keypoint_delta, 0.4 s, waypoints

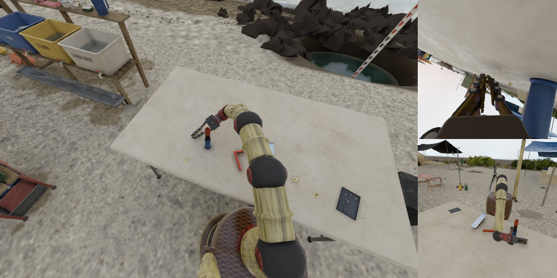R -93 896 582, -80 41 -43, 59 41 -70, 10. Base. Camera 941, 0 85 53, 100 0 0

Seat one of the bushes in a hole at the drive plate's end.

R525539500486460509474460513
